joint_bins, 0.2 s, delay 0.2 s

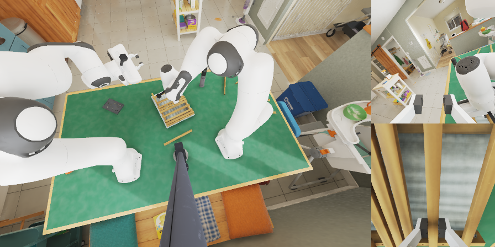R joints 25 26 14 130 -15 24 -55, 461 -16 58, 0 0 -100, 96 28 0, 14. L joints 6 -15 4 150 113 70 -169, 507 124 379, 34 -94 0, -81 -30 -50, 30. Camera -105 -11 887, 35 -7 -93, -21 -98 0

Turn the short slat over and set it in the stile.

128 129 128 128 127 127 128 1 128 128 128 128 128 128 128 97
